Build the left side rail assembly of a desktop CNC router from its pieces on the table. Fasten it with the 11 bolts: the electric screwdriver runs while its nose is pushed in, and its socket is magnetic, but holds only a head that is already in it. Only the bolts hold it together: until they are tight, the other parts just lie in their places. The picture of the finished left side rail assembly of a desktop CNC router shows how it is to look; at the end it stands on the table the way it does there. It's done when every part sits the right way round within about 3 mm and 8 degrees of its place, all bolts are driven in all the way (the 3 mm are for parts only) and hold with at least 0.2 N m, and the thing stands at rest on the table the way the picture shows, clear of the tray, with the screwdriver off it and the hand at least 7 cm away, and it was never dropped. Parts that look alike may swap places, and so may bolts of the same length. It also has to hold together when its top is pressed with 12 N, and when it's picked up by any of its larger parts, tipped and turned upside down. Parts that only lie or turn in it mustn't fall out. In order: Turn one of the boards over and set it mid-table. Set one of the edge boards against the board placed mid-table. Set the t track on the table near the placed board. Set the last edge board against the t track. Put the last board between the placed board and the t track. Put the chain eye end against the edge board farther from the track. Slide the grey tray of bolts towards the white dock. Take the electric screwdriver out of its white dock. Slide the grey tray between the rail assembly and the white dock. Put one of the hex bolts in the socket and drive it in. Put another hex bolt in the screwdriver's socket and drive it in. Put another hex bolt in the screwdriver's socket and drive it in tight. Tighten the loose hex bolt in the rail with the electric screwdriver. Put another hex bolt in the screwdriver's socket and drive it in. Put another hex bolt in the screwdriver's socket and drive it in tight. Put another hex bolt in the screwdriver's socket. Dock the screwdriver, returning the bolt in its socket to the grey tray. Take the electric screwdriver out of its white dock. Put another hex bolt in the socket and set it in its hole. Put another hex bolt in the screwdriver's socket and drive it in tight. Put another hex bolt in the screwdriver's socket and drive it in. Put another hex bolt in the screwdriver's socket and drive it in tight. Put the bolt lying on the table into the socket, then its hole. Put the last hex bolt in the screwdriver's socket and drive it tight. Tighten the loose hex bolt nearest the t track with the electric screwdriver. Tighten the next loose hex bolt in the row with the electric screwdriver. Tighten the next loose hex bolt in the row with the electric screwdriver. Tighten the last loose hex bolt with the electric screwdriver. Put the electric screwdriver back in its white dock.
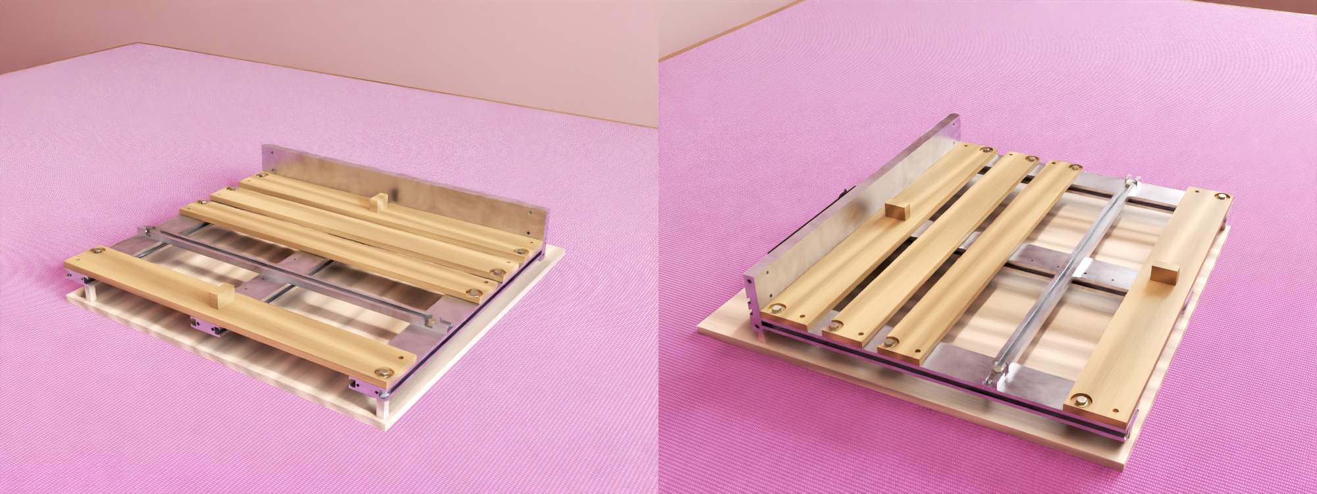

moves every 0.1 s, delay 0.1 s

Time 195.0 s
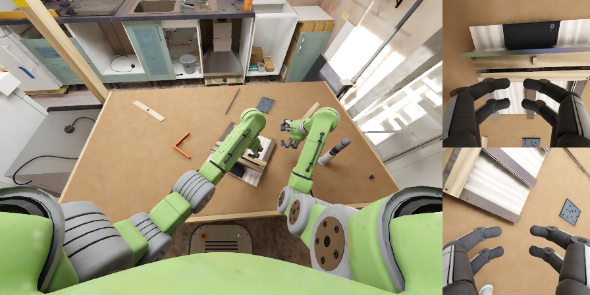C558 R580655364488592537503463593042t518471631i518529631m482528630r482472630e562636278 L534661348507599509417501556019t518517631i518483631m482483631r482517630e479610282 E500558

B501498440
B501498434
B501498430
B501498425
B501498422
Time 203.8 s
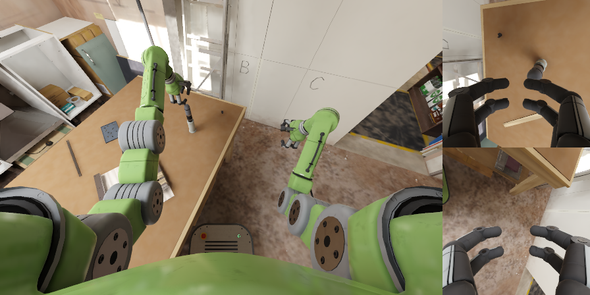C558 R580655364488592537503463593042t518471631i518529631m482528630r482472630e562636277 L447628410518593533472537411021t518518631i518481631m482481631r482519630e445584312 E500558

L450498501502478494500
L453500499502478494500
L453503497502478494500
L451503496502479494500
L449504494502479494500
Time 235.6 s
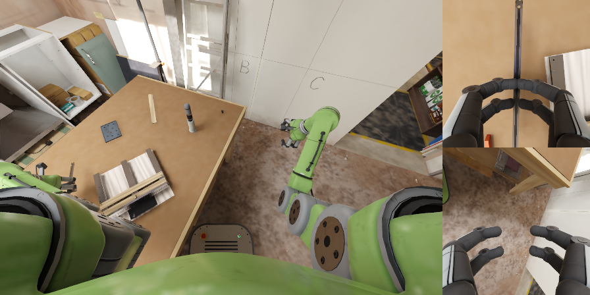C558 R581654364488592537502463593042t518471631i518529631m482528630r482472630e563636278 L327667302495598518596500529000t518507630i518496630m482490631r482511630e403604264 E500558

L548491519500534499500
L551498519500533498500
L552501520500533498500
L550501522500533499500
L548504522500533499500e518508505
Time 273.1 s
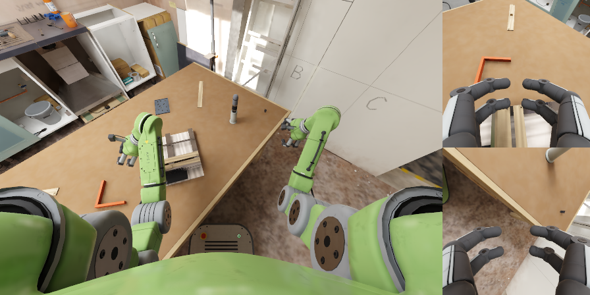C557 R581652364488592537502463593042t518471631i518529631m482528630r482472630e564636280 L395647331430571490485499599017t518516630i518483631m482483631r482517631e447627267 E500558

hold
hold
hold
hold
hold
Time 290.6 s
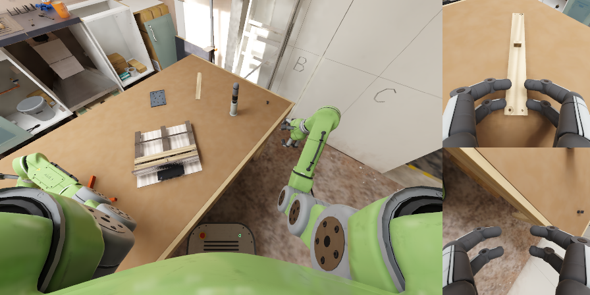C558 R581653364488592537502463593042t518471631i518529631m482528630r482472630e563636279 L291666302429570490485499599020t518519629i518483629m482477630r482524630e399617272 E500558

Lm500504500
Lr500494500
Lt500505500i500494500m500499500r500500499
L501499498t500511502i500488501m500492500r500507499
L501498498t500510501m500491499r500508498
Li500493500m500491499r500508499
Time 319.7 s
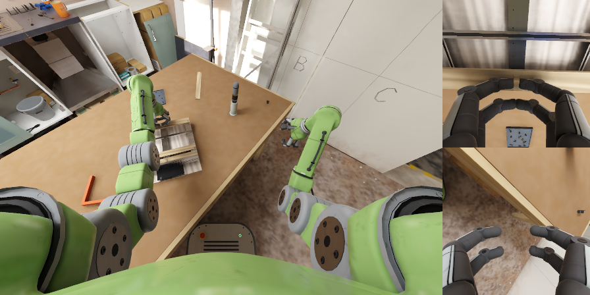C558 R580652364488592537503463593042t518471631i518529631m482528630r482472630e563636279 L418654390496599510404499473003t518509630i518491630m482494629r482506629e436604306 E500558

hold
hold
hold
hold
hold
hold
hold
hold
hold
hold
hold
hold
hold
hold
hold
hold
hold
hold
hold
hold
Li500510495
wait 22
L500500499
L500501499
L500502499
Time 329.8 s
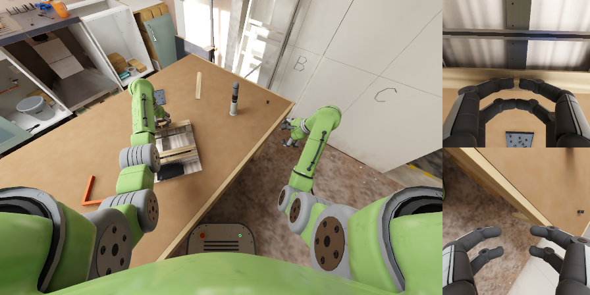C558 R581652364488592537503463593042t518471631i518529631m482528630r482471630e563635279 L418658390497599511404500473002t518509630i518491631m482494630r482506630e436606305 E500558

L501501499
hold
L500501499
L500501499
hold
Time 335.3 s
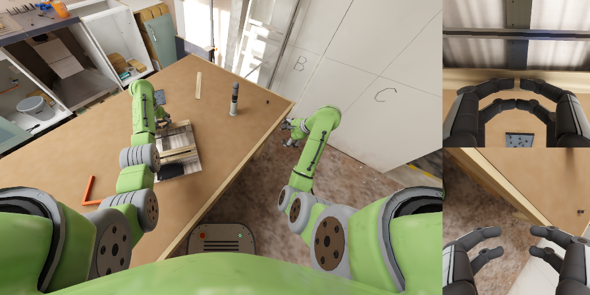C558 R580652364488592537503463593042t518471631i518529631m482528630r482472630e563635279 L418659390497599511404500473005t518511630i518490630m482493630r482507629e436606305 E500558

Lt500509502i500490501m500492501
Lt500507502
Li500495501
hold
L500501499i500499500
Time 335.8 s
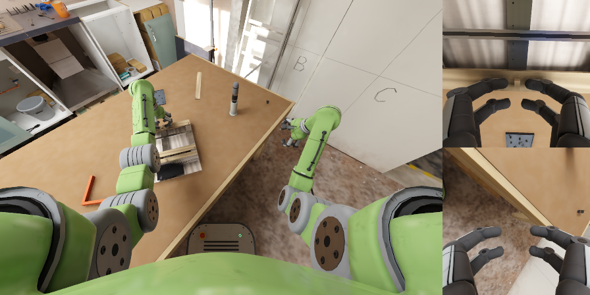C558 R580652364488592537503463593042t518471631i518529631m482528630r482472630e563635279 L418658390497599511404500473025t518521630i518479630m482483631r482516630e436606305 E500558

Lt500501501
L500500499t500499501
L500496499t500495499i500504498m500505498r500496498
L500489499t500493498i500509497m500508496r500492497
L500479499t500492496i500511495m500510495r500490495
L500472499t500500501i500500502m500496502r500504502
L500470499
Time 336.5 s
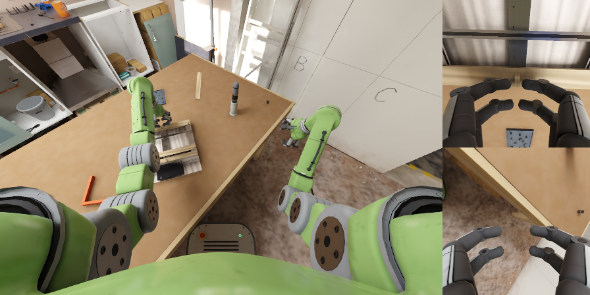C558 R580652364488592537503463593042t518471631i518529631m482528630r482472630e563635278 L418654390497599511404500473012t518514628i518487628m482490627r482510627e436604305 E500558

L500472498
L499479498i500498501
L499486499
L499492500
hold
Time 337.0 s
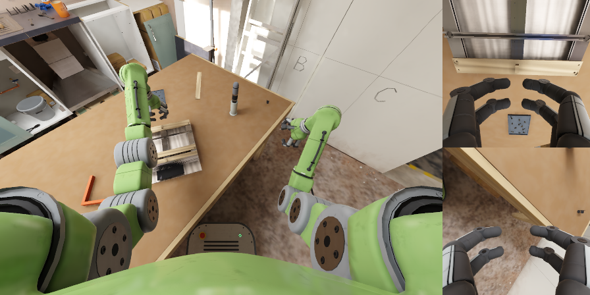C558 R580652364488592537503463593042t518471631i518529631m482528630r482472630e563635279 L418642390497599511404500473017t518517630i518483631m482483631r482517631e436599307 E500558

hold
hold
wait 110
R500499500500501500500
R501497504500507501500
R502494509500515502500
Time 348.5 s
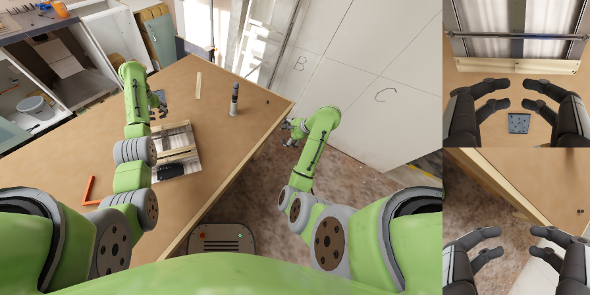C558 R581652364488592537504463593042t518471631i518529631m482528630r482471630e563635279 L418641390497599511404500473018t518517631i518483631m482483631r482517631e435598307 E500558

R505490518500527503500
R507486526501538505500
R508485531503545507500
R509485533505548508500
R511483534508548508500
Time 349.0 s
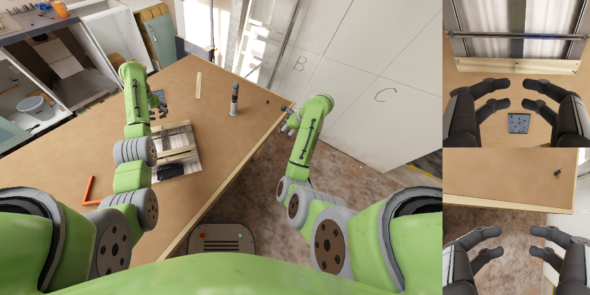C558 R584647377504591541562465570042t518471631i518529631m482528630r482471630e562632286 L418641390497599511404500473018t518517631i518483631m482483631r482517631e435598307 E500558

R512481534511548508500 L500499498
R511482533514547508500
R509483531516546508500
R507483533519546509500
R506482535521544509500
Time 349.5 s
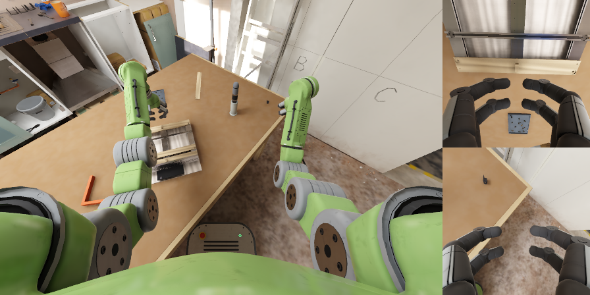C558 R590638396529584546596473489042t518471631i518529631m482528630r482471630e559624298 L418641390497599511404500473018t518517631i518483631m482483631r482517631e435598307 E500558

R507483533521541508500
R508486528520535507500
R506489519517525505500
R504492510511516503500
R502495504506508501500
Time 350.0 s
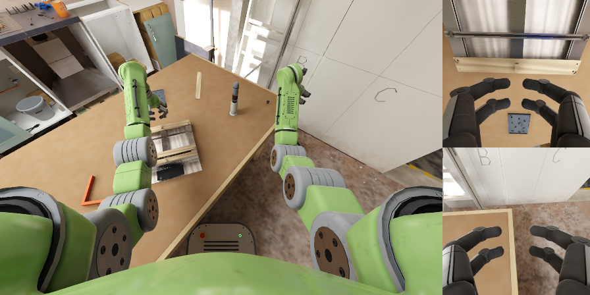C558 R594631411548573548571500429042t518471631i518529631m482528630r482471630e555613309 L418641389497599511404500473018t518517631i518483631m482483631r482517631e436598306 E500558

hold
hold
hold
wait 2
B500500501
B503496509
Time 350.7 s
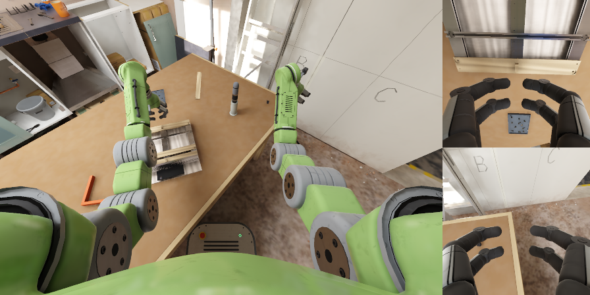C558 R594630412550572548568502426042t518471631i518529631m482528630r482471630e555612310 L418641389497599511404500473018t518517631i518483631m482483631r482517631e436598306 E500558

B510490526
B517484544
B521481553
B521480554
B518483547
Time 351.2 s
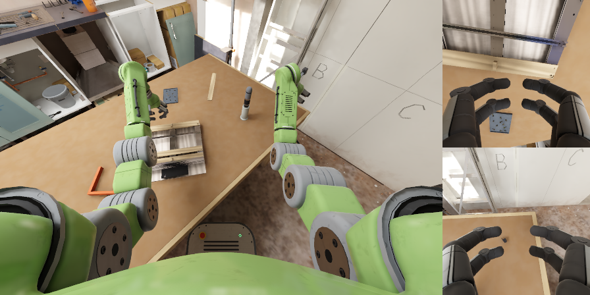C558 R594630412550572548568502426042t518471631i518529631m482528630r482471630e555612308 L418641390497599511404500473018t518517631i518483631m482483631r482517631e436598307 E500558

B512488533
B505495516
B503495514
B507488528
B512480546
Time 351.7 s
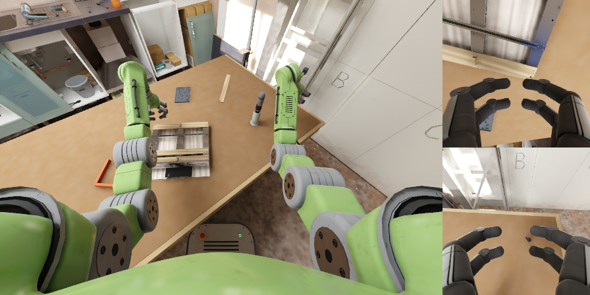C558 R595629412550572549568502426042t518471631i518529631m482528630r482471630e556612309 L418641389497599511404500473018t518517631i518483631m482483631r482517631e436598307 E500558

B516476555
B516476555
B513479546
B508487530
B503494515
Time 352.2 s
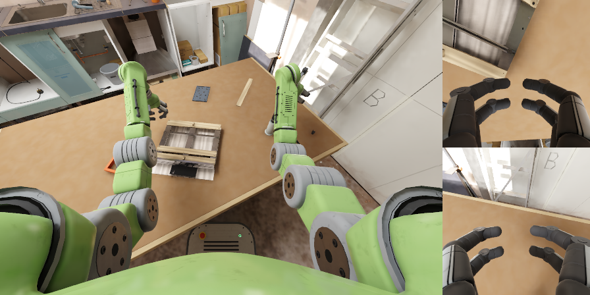C558 R594631412550572548568502426042t518471631i518529631m482528630r482471630e554612308 L418641389497599510404500473018t518517631i518483631m482483631r482517631e435598305 E500558

B502493516
B505485531
B509477547
B510473554
B510473553
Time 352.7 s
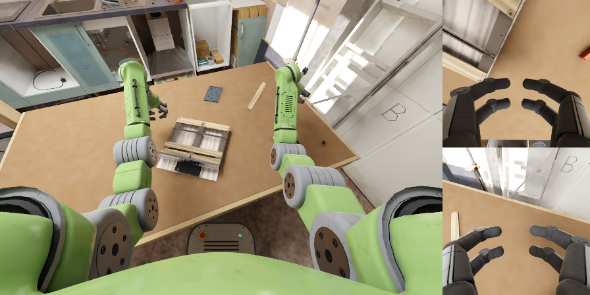C557 R595630412550572548568502426042t518471631i518529631m482528630r482471630e556612309 L419641390497599511404500473018t518517631i518483631m482483631r482517631e437598308 E500558

B508478544
B505487527
B501494513
B501492517
B502483534
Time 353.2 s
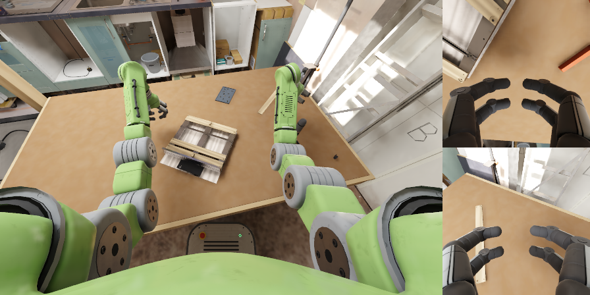C558 R594630412550572548568502426042t518471631i518529631m482528630r482471630e555612309 L418641389497599511404500473018t518517631i518483631m482483631r482517631e435598306 E500558

B503475550
B504471556
B504472553
B503477543
B502487526
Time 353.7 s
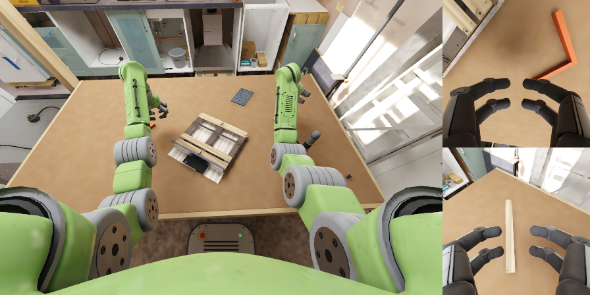C558 R594630412550572548568502426042t518471631i518529631m482528630r482471630e554612309 L418641390497599511404500473018t518517631i518483631m482483631r482517631e435598307 E500558

hold
hold
hold
hold
hold
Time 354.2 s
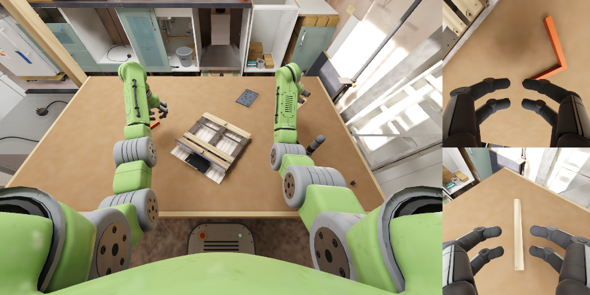C558 R595630412550572548568502426042t518471631i518529631m482528630r482471630e555612310 L418641389497599511404500473018t518517631i518483631m482483631r482517631e436598306 E500558

hold
hold
hold
hold
hold
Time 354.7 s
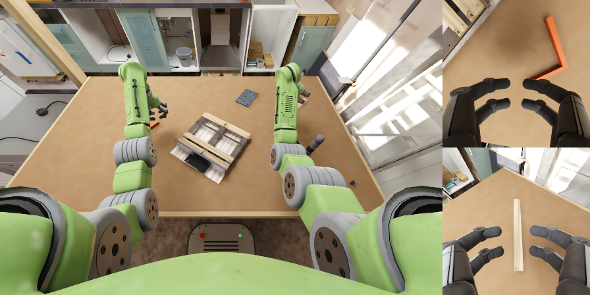C558 R594630412550572548568502426042t518471631i518529631m482528630r482471630e555612310 L418641389497599511404500473018t518517631i518483631m482483631r482517631e436598306 E500558

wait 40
R500500499
R500506499
R500514498
R502527497
R503538496
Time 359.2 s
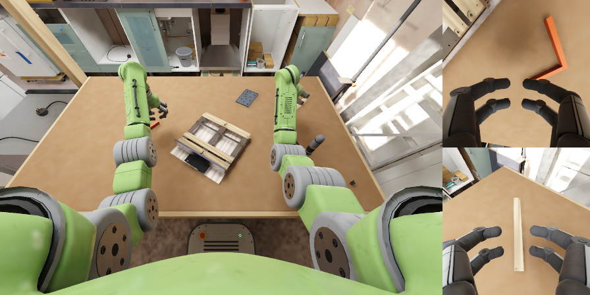C558 R594633412550572548568502426042t518471631i518529631m482528630r482471630e555613309 L418641389497599511404500473018t518517631i518483631m482483631r482517631e436598306 E500558

R502544496
R501543498
R500534498
R500521498
R500509499
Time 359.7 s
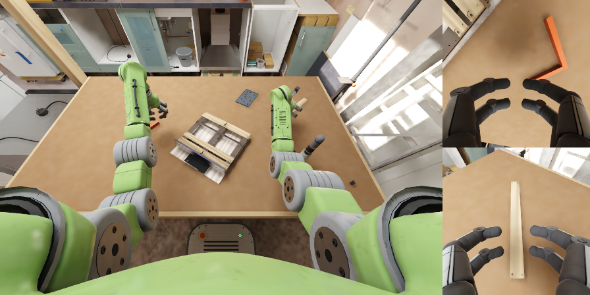C558 R595654411550572548567502426042t518471631i518529631m482528630r482471630e555618305 L418641389497599511404500473018t518517631i518483631m482483631r482517631e435598306 E500558

hold
hold
hold
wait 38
R500502499
R500505499
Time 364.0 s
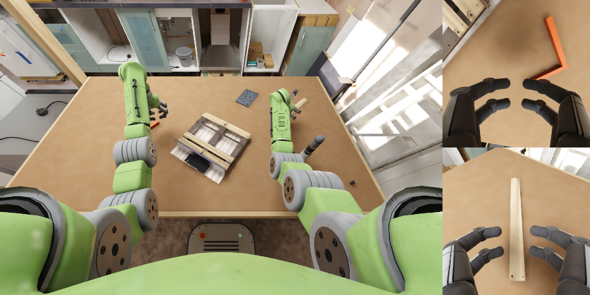C558 R595657411550572548568502426042t518471631i518529631m482528630r482471630e555618305 L418641389497599511404500473018t518517631i518483631m482483631r482517631e436598306 E500558

R500510499
R500513499
R500514499
R500512499
R499510498
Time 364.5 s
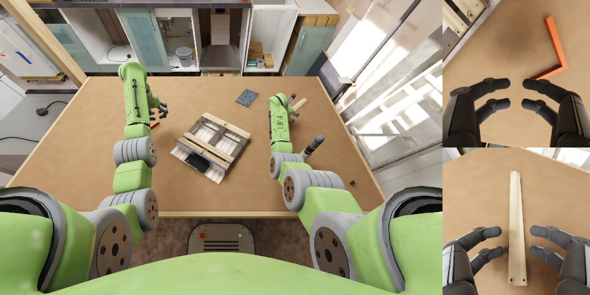C558 R595664411550572548568502426042t518471631i518529631m482528630r482471630e555618304 L418641389497599511404500473018t518517631i518483631m482483631r482517631e436598306 E500558

R499506499
R500503499
hold
R500499498
hold
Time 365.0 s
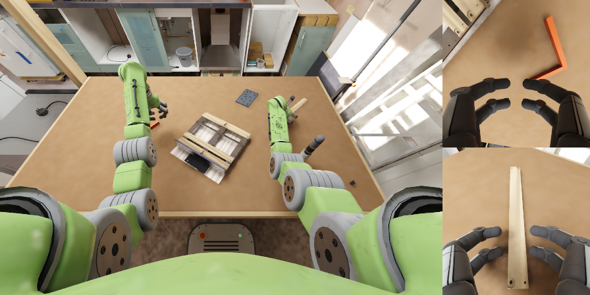C558 R595666411550572548568502426042t518471631i518529631m482528630r482471630e554618305 L418641389497599511404500473018t518517631i518483631m482483631r482517631e436598306 E500558

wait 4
Rt500503500i500499500m500499500r500501500
R500500499t500509500i500493500m500494500r500506500
R500501498t500512500i500488500m500488500r500512500
Rt500501499i500497499m500498499r500502499
R500500497t500501498i500495497m500495498r500505498
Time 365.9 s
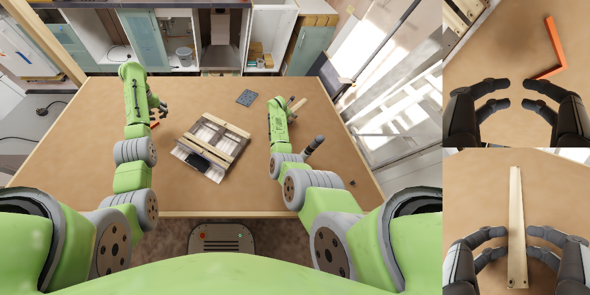C558 R595666411550572548568502426024t518481631i518521631m482522630r482478630e554618304 L418641389497599511404500473018t518517631i518483631m482483631r482517631e436598306 E500558

R500500497t500503497i500493496m500493496r500507496
R499500497t500506498m500491497r500509497
Rt500505499i500493498m500492497r500509497
hold
R500501497t500502500m500492497
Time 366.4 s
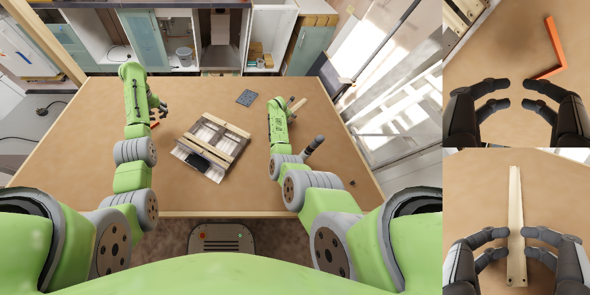C558 R595667411550572548568502426013t518484628i518513627m482520629r482480629e554619304 L418641390497599511404500473018t518517631i518483631m482483631r482517631e436598306 E500558

R499501497
R499501497
hold
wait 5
R500501497499500501500
R499501494
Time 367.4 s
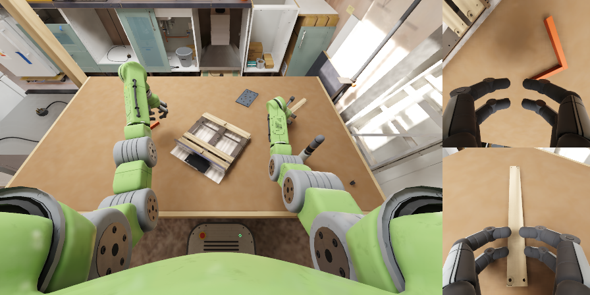C558 R595666410550572548568502426010t518486628i518512626m482520629r482480629e554619303 L418641390497599511404500473018t518517631i518483631m482483631r482517631e436598307 E500558

R497501489498500502500
R495502483496499504500
R494502478495500505500
R493502474495500505500
R492502472495500505500
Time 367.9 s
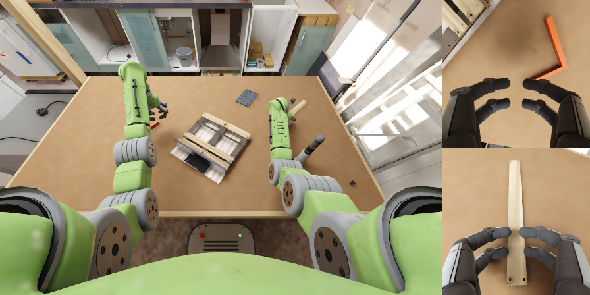C558 R592667404546577545568503426010t518486628i518512626m482520629r482480630e554623299 L418641390497599511404500473018t518517631i518483631m482483631r482517631e436598306 E500558

R491502472495500505500
R491502472495500505500
R491502472494500506500
R492502472494500506500
R492502473494500505500
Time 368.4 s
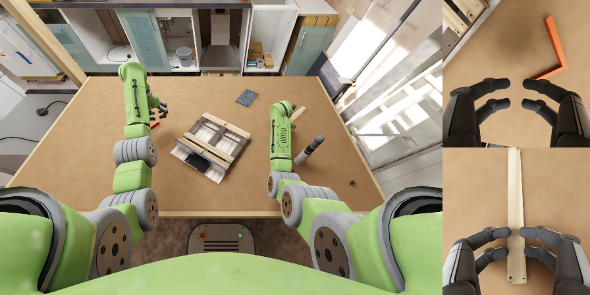C558 R587667390538584538568503427010t518486628i518512626m482520629r482480630e554630291 L418641390497599511404500473018t518517631i518483631m482483631r482517631e436598307 E500558

R492502473494500505500
R491502472495501506500
R492502473495501506500
R493502475495500505500
R494502479496500504500
